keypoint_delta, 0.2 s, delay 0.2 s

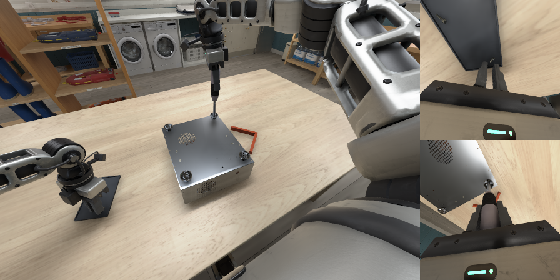R 22 243 527, 12 99 1, -13 0 99, 31. L -347 472 176, -4 97 -24, 96 -3 -29, 13. Base. Head -27 45. Camera 501, 0 71 71, 100 0 0

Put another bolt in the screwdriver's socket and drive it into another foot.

R495500498498500532506500471 L500500500 B500500500
